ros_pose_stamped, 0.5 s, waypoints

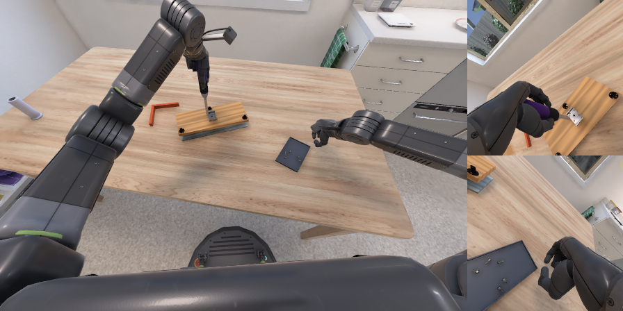R 471 -353 57, 0 1 -100, 99 -12 0, 1, tips 17 36 106, 18 59 108, 7 44 74, -10 40 66, -21 39 60. L 634 67 224, -5 6 -100, -100 4 5, 22, tips 15 -25 124, 24 -61 125, 6 -64 125, -10 -42 57, -22 -41 51. Base. Head -3 53. Camera 109 -6 557, 53 -3 -85, -6 -100 0
right_pose: {position: {x: 0.4713, y: -0.3526, z: 0.0568}, orientation: {x: -0.750, y: -0.662, z: -0.002, w: 0.002}}
right_gripper: {position: 0.0006}
right_thumb: {thumb_x: 0.0171, thumb_y: 0.0356, thumb_z: 0.1060}
right_index: {index_x: 0.0182, index_y: 0.0587, index_z: 0.1078}
right_middle: {middle_x: 0.0065, middle_y: 0.0437, middle_z: 0.0743}
right_ring: {ring_x: -0.0099, ring_y: 0.0402, ring_z: 0.0661}
right_little: {little_x: -0.0211, little_y: 0.0387, little_z: 0.0596}
left_pose: {position: {x: 0.6340, y: 0.0674, z: 0.2237}, orientation: {x: -0.691, y: 0.722, z: 0.038, w: 0.005}}
left_gripper: {position: 0.0224}
left_thumb: {thumb_x: 0.0148, thumb_y: -0.0250, thumb_z: 0.1240}
left_index: {index_x: 0.0239, index_y: -0.0609, index_z: 0.1248}
left_middle: {middle_x: 0.0059, middle_y: -0.0638, middle_z: 0.1250}
left_ring: {ring_x: -0.0103, ring_y: -0.0423, ring_z: 0.0569}
left_little: {little_x: -0.0218, little_y: -0.0414, little_z: 0.0512}
base: {forward: 0.0000, left: 0.0000, turn_left: 0.000}
head: {pan: -0.059, tilt: 0.922}

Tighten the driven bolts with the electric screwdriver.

right_pose: {position: {x: 0.4712, y: -0.3526, z: 0.0568}, orientation: {x: -0.750, y: -0.662, z: -0.001, w: 0.002}}
right_gripper: {position: 0.0008}
right_thumb: {thumb_x: 0.0172, thumb_y: 0.0354, thumb_z: 0.1061}
right_index: {index_x: 0.0182, index_y: 0.0586, index_z: 0.1078}
right_middle: {middle_x: 0.0065, middle_y: 0.0437, middle_z: 0.0744}
right_ring: {ring_x: -0.0099, ring_y: 0.0402, ring_z: 0.0658}
right_little: {little_x: -0.0210, little_y: 0.0386, little_z: 0.0596}
left_pose: {position: {x: 0.6340, y: 0.0676, z: 0.2247}, orientation: {x: -0.691, y: 0.722, z: 0.038, w: 0.005}}
left_gripper: {position: 0.0074}
left_thumb: {thumb_x: 0.0154, thumb_y: -0.0480, thumb_z: 0.1170}
left_index: {index_x: 0.0219, index_y: -0.0502, index_z: 0.1213}
left_middle: {middle_x: 0.0054, middle_y: -0.0531, middle_z: 0.1205}
left_ring: {ring_x: -0.0101, ring_y: -0.0423, ring_z: 0.0556}
left_little: {little_x: -0.0214, little_y: -0.0415, little_z: 0.0512}
base: {forward: -0.0001, left: -0.0001, turn_left: 0.000}
